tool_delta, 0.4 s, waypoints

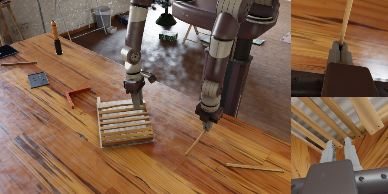R -28 707 940, 12 99 -12, 35 7 93, 22. L 257 752 848, 9 98 17, -78 -4 63, 6. Base. Camera 825, 0 58 81, 100 0 0

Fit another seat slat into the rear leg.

R482506464500476575505 L476564454476488499494 B500500500
